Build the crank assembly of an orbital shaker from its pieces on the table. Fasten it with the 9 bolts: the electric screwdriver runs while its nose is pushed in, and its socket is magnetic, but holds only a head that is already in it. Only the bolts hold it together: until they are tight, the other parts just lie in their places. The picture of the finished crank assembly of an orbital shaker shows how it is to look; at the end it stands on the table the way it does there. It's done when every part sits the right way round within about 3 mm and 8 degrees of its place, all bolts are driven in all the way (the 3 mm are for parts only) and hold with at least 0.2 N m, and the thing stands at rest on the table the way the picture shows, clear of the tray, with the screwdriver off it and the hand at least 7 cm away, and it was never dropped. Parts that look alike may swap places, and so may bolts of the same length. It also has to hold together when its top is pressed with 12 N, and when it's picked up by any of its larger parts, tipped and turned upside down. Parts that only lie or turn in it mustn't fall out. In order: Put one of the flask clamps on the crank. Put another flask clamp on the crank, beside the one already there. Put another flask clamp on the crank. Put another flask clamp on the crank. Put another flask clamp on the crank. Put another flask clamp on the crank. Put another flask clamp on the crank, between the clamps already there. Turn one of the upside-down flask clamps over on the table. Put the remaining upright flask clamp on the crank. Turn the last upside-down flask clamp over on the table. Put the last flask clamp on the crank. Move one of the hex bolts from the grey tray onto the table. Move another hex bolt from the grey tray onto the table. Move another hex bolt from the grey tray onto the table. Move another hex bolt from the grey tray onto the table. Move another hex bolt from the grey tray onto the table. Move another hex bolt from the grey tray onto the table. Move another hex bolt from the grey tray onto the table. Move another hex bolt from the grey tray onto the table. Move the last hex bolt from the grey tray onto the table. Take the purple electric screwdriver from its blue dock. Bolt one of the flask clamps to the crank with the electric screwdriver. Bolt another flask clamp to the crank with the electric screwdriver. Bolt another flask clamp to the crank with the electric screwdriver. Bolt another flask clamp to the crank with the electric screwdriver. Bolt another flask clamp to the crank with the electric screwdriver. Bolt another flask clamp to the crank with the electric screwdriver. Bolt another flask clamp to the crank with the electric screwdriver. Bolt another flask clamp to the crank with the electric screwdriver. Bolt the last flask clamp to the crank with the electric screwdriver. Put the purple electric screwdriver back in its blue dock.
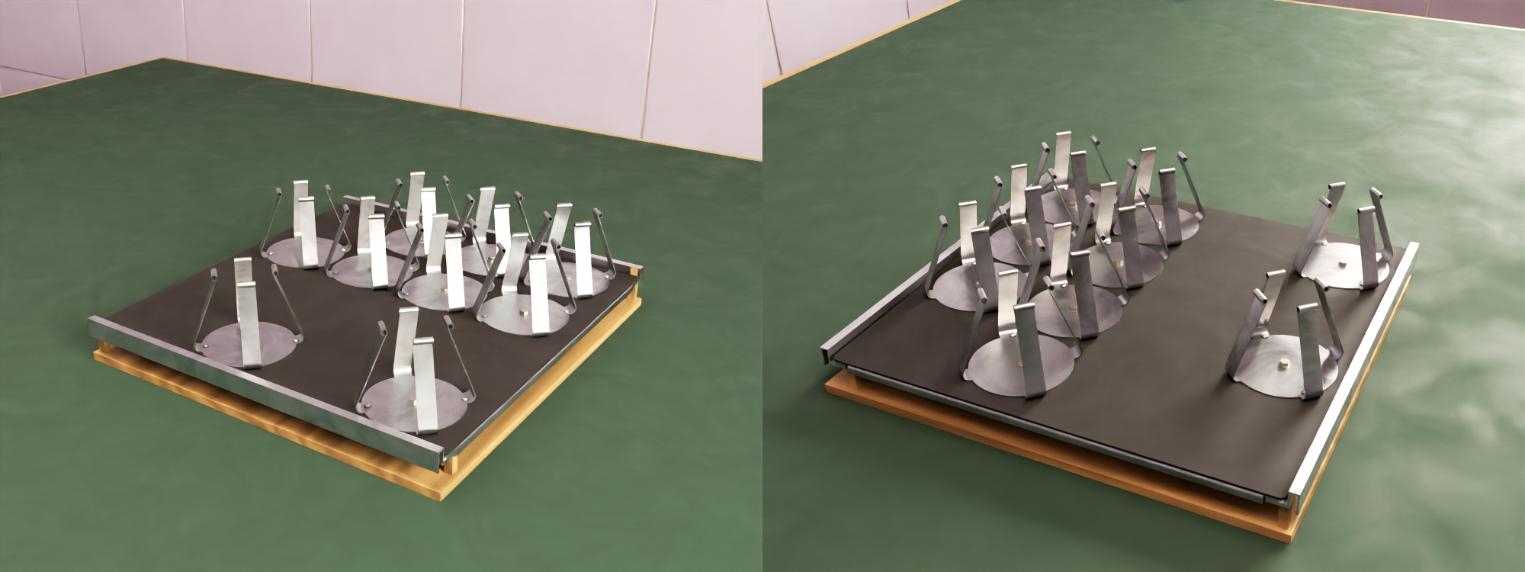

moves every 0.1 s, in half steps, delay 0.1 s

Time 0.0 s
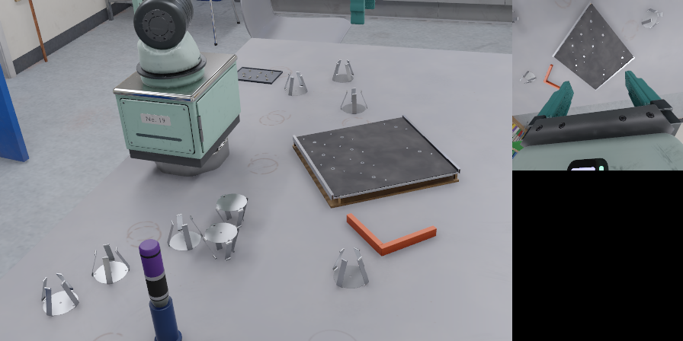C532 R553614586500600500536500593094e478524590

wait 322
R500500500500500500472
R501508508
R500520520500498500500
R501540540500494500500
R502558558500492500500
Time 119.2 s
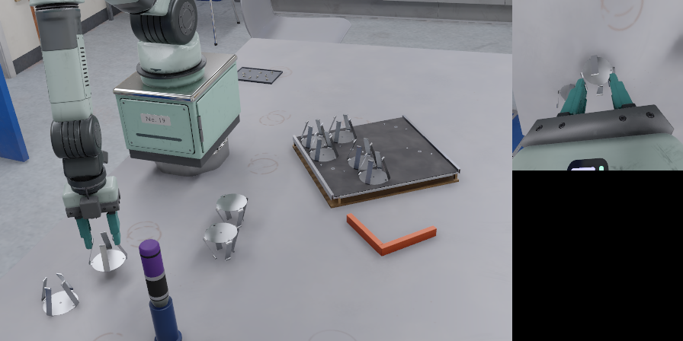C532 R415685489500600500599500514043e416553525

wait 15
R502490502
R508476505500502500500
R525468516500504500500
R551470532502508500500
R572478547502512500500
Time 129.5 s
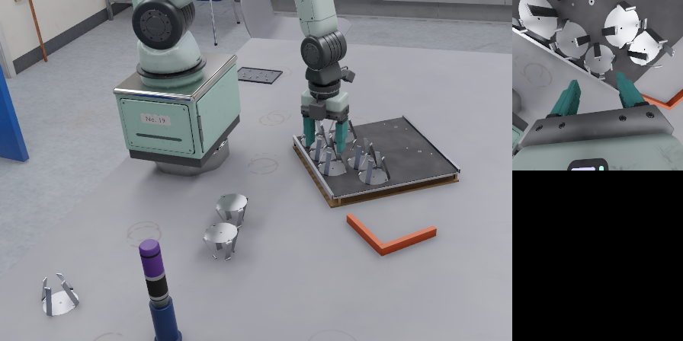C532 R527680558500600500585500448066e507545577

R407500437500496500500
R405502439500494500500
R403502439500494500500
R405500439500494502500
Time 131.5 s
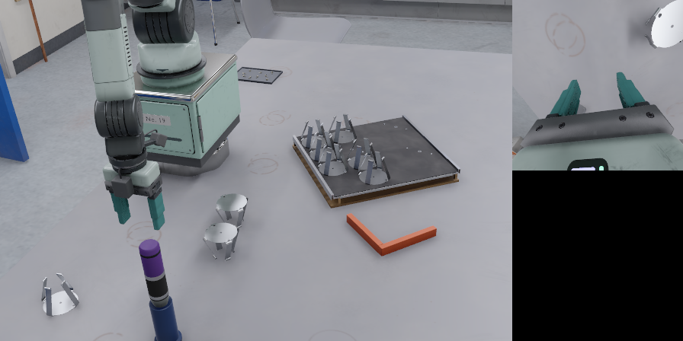C532 R431680494500600500594500465066e433546527

R403500437500494500500
R407502441498494500500
R407500439498494500500
R407500439
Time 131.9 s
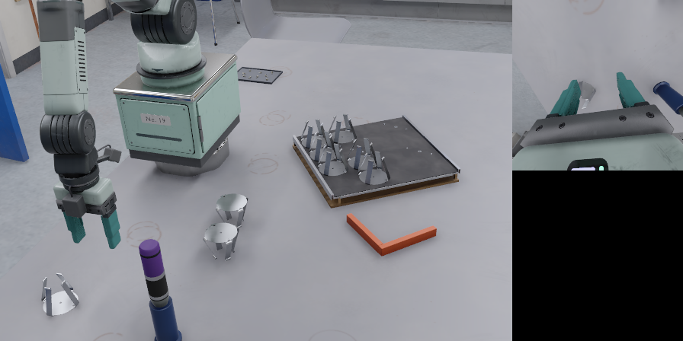C532 R411680481500600500595500469066e420551525

R417504444500496500500
R432508453
R455514467500496502500
R472518480
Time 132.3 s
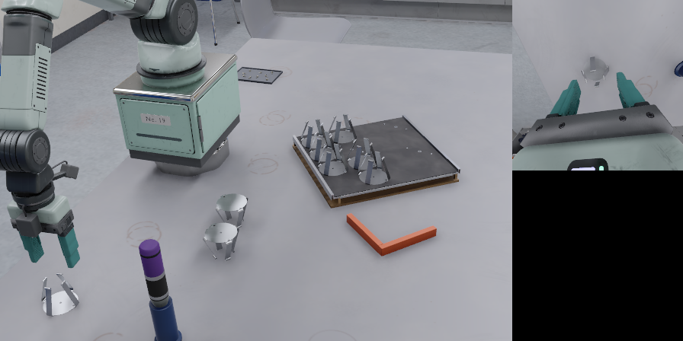C532 R396681470501600500596499471066e410560523

hold
R496506498
R500500500
hold
hold
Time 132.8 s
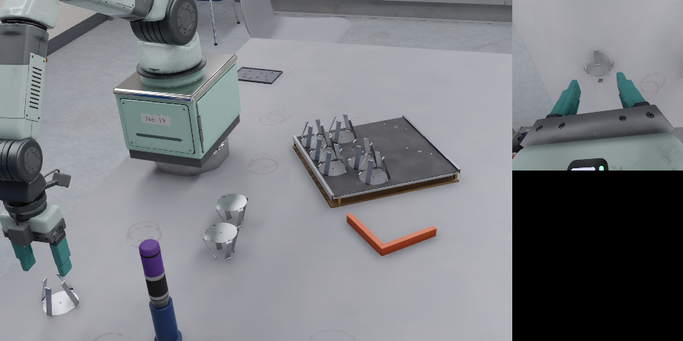C532 R393683469500600500596500472066e408563521

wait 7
R502506500500500500494
R502520500500502500500
R504532500
R504536502500502500500
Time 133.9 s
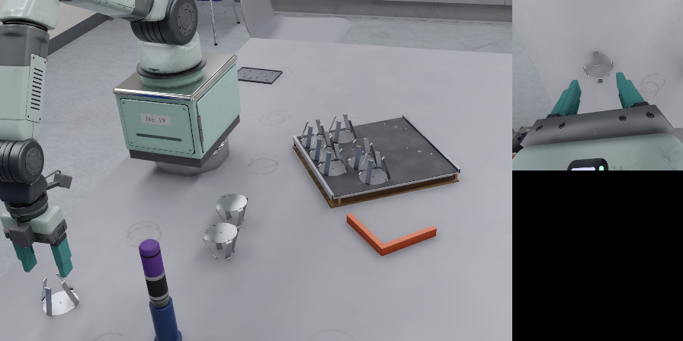C532 R394685469500600500596500471060e408565520

R502532502500502500500
R500528500
R500520500
hold
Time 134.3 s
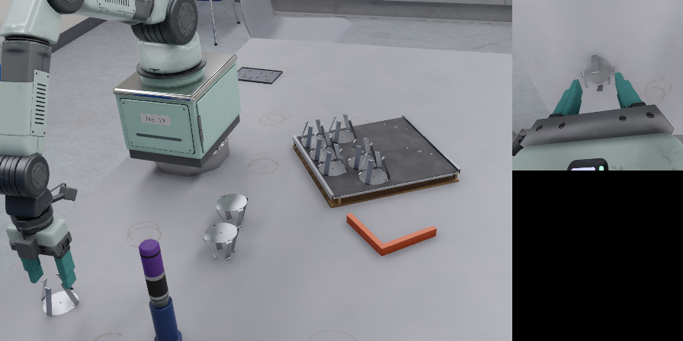C532 R394692469500600500596500470060e408569517

hold
R500500500500500500460
R500500500500500500460
R500500500500500500460
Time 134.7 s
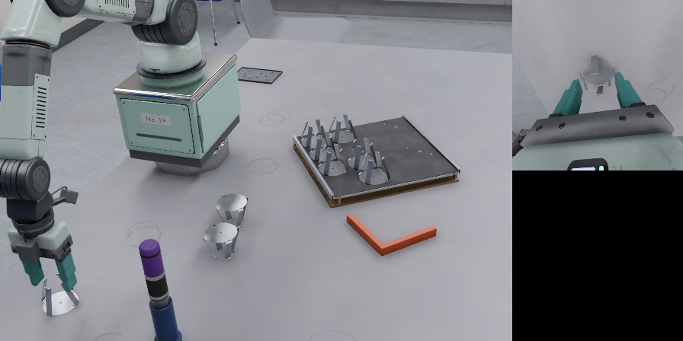C532 R394692469500600500596500470053e408569517

R500500500500500500460
R500498500500500500490
R500486500500500500490
R500470502500500500490
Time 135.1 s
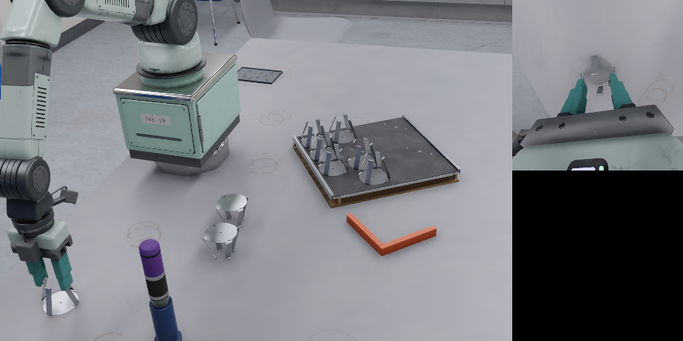C532 R394692469500600500596500470042e408569517

R500462502
R500466500
R500478500
hold
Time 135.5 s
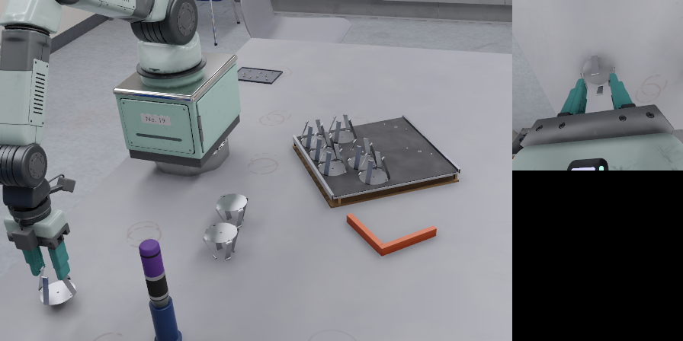C532 R394685469500600500596500470042e409565520

hold
hold
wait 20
R504492502
R508478503
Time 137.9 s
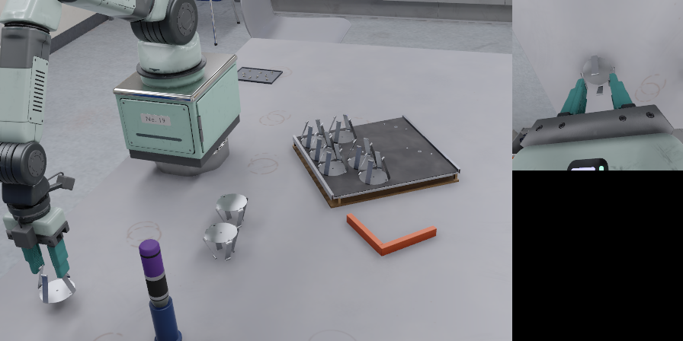C532 R394685469500600500596500470042e409564520

R525468510500502500500
R552468524
R579474536500502500500
R593484541500504500500
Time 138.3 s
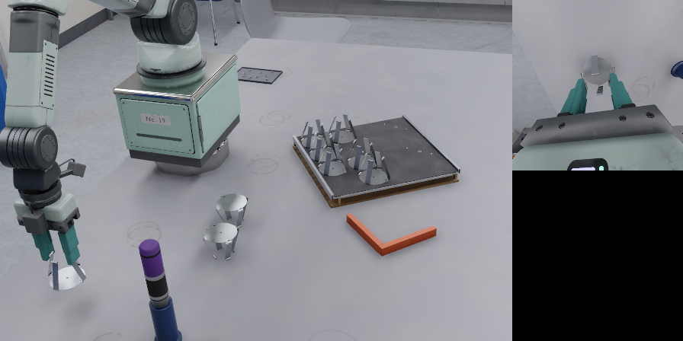C532 R402679473500600500595500470042e413558522

R602490542500504498500
R600494544500504498500
R602494544502504500500
R602494544502504500500
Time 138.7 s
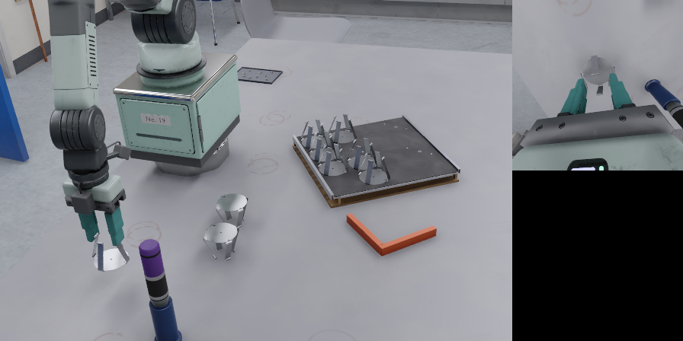C532 R421677482500600500594500467042e425550525

R604494544500504500500
R600494546500504500500
R600494548500504500500
R602494552500504498500
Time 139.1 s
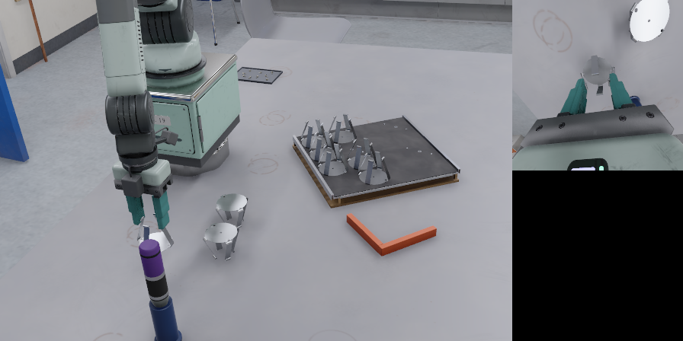C532 R442676491500600500593500464042e439545527

R600494554500504498500
R599494555502504500500
R597496555502504500500
R597496557500504500500
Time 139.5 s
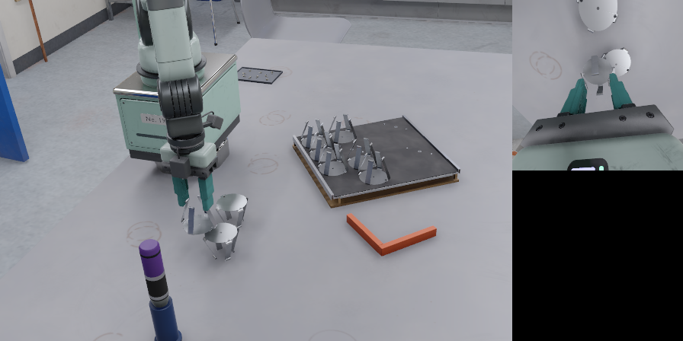C532 R462675502500600500592500461042e454541532

R597496561500504500500
R591496563500504500500
R587496567500504498500
R586494572500504498500
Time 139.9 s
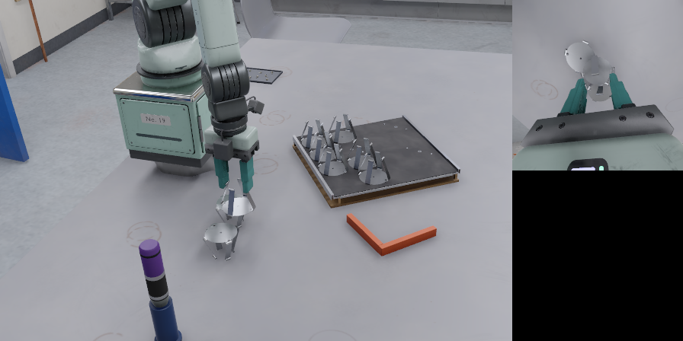C532 R482674515500600500591500458042e469539540

R586494574502504500500
R586494576502504500500e554494554
R586494576500504500500
R584492576500504500500
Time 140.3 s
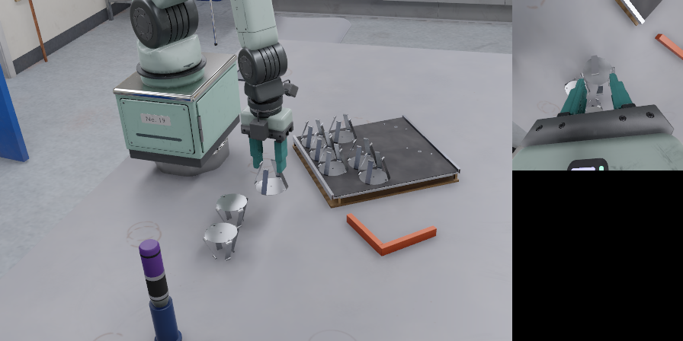C532 R499673530500600500590500456042e482537550

R582492578500504500500
R578492578500504498500
R580492580500504498500
R576494580
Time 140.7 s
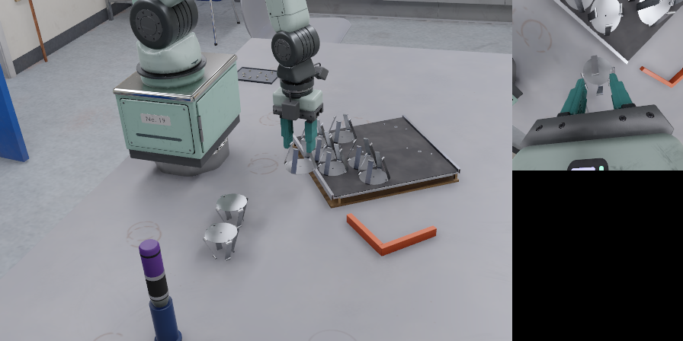C532 R518671549500600500588500453042e494536568

R573498583502504500500
R571498585502504500500
R571496585500504500500e527510562
R571494585500504500500
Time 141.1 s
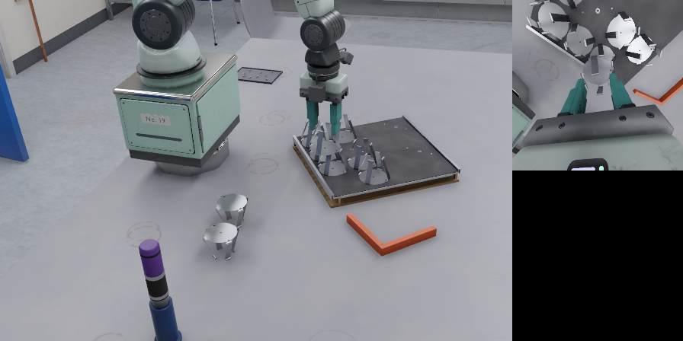C532 R530670564500600500587500451042e499538579

R568500579500504500500
R564512569
R548528552500502500500
R533542538
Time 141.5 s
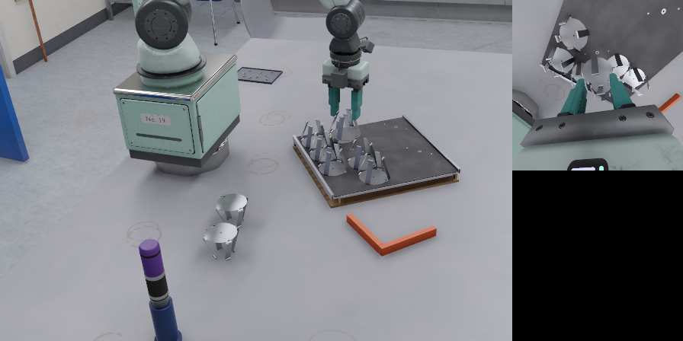C532 R544672579500600500586500449042e505541591

R518548521
R507544510
R502530502
hold
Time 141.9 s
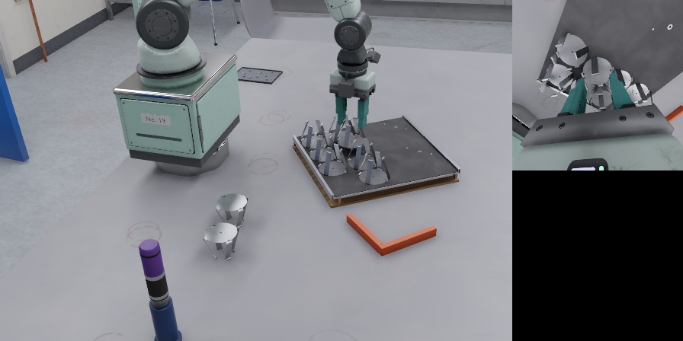C532 R547680583499600500585500448042e512548594

R500504500
hold
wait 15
R500502500
R500510500
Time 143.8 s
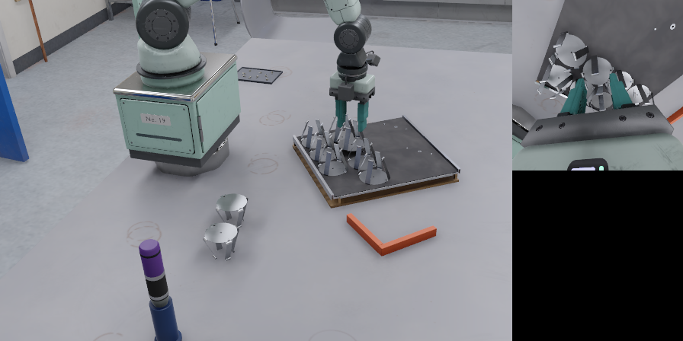C532 R547682583500600500586500448042e513550593

R500516500
R500516500
R502510500
R502508500
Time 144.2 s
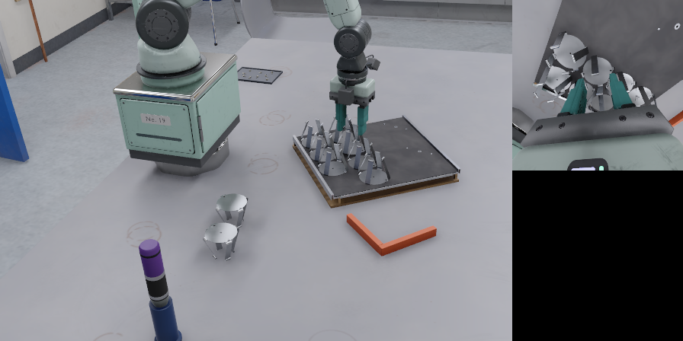C532 R547684583500600500586500448042e515551593

R500508500
hold
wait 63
R500502500500502500514
R500502500500502500511
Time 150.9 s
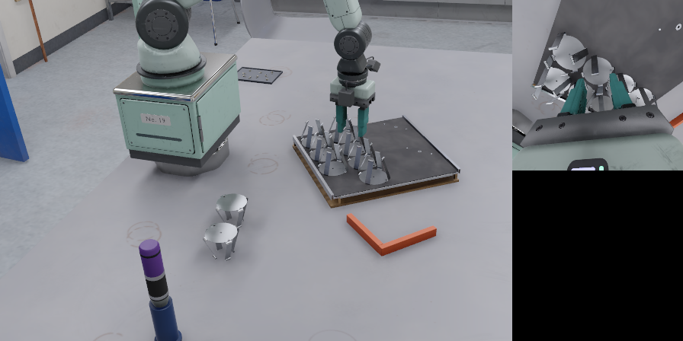C532 R547685583500600500585500448042e515552593

hold
hold
R500492500
R500476500
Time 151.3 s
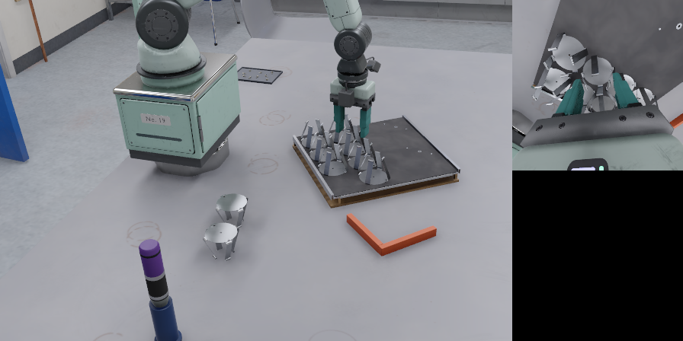C532 R547686583500600500585500447053e515552593

R500458500
R500450500
R491452493500498500528
R472464476500494500500
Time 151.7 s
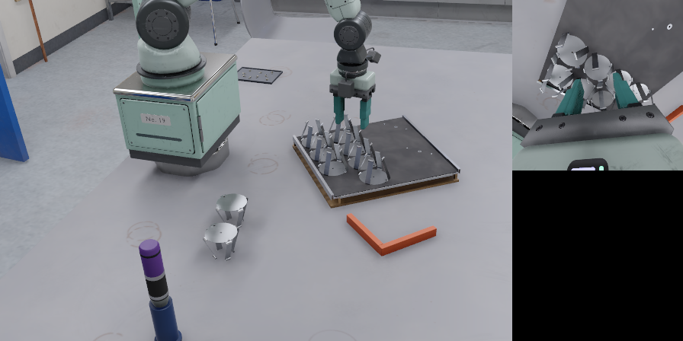C532 R547677583500600500585500447053e510546594

R451478458500492500500
R432492445500490500500
R419496436500490500500
R412498431500488500500
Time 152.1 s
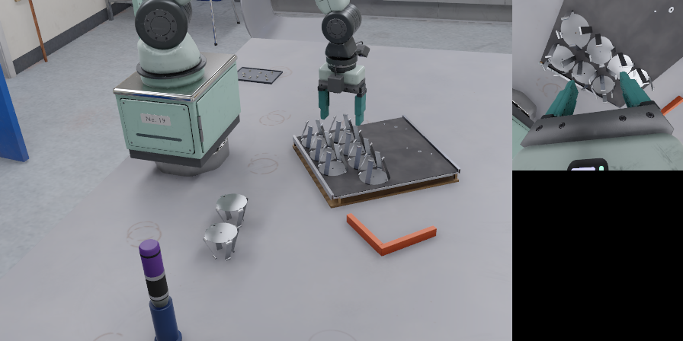C532 R536673574500600500588500453081e503540585

R413498433500488500500
R410498431500488500500
R413498433500488502500
R414498430500488502500
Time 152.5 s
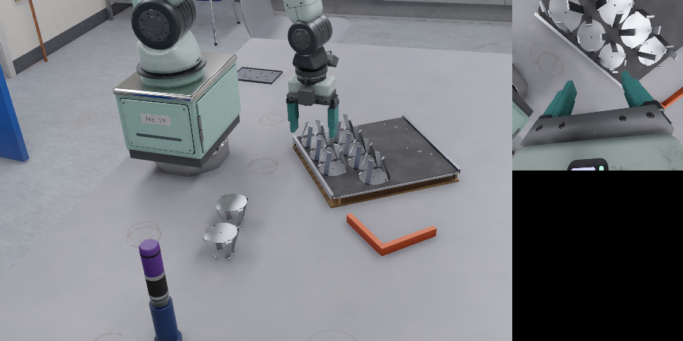C532 R518673560501600500592500460081e495536571

R414500428500488500500
R414498428500488500500
R414498428498488500500
R416498430498488502500
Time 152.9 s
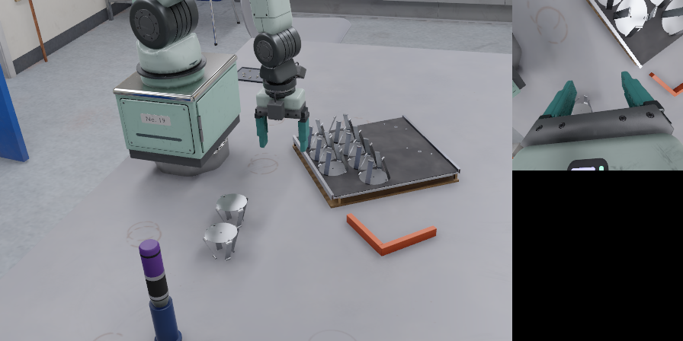C532 R503672547501600501595500468081e487535560

R416500428500488502500
R419502432500488500500
R423508438500490500500
R436516449500492500500
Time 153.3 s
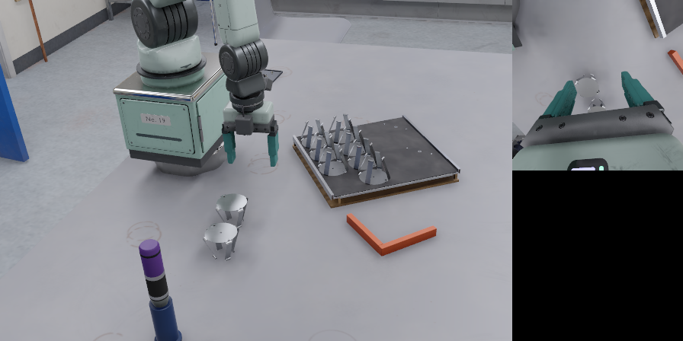C532 R486672532500600500597500476081e474534548

R455524459500494502500
R474526476
R489522491
R496512498498500500500
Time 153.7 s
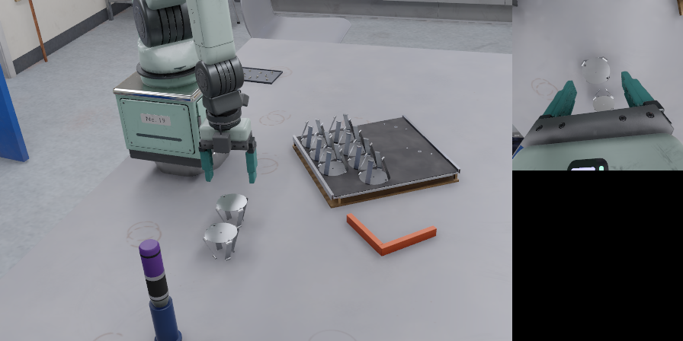C532 R476677524500600501598500481081e468539538

hold
hold
hold
hold
hold
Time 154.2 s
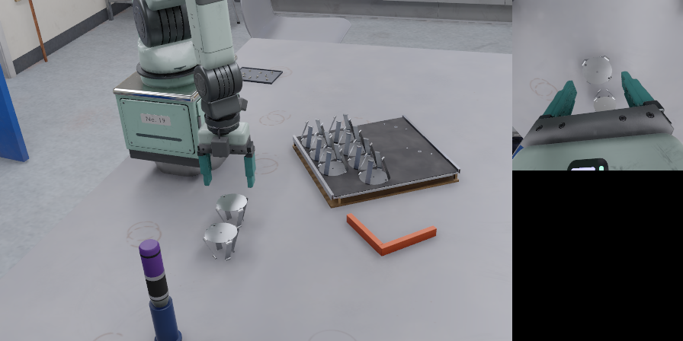C532 R475678524500600500598500481081e468539538

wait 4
R500500500500500500497
R500508500
R500522500
R500532502
R500536500
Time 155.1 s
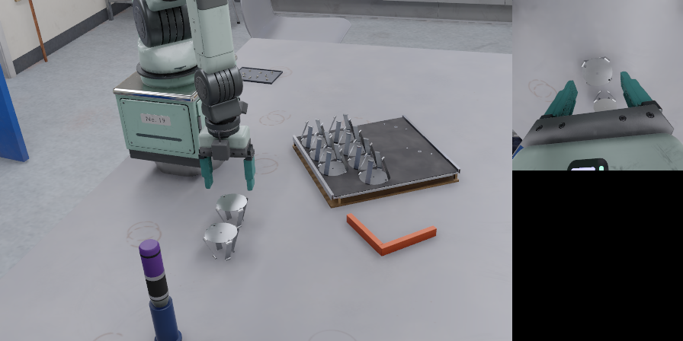C532 R475681524500600500598500481078e469541537

R500536500
R500536500
R500532500500500500503
R500526500
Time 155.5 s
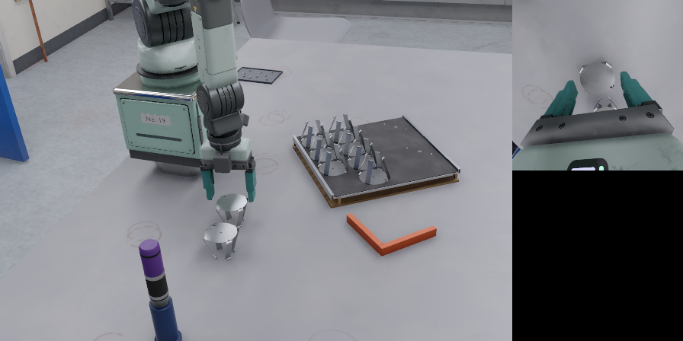C532 R476688524500600500598500481078e472547531

R500518502
R500508502500500500497
hold
hold
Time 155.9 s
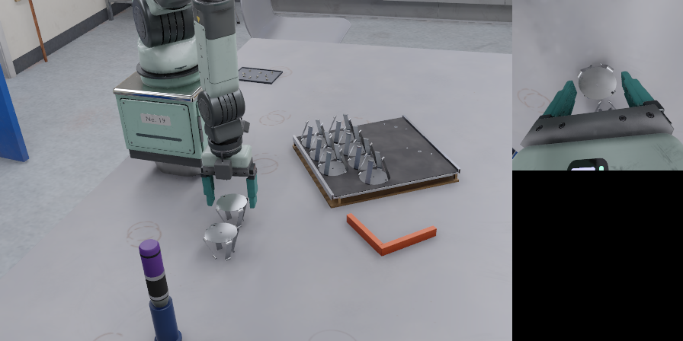C532 R476691524500600500598500481081e474551528

R500500500500500500497
hold
R500500500500500500497
hold
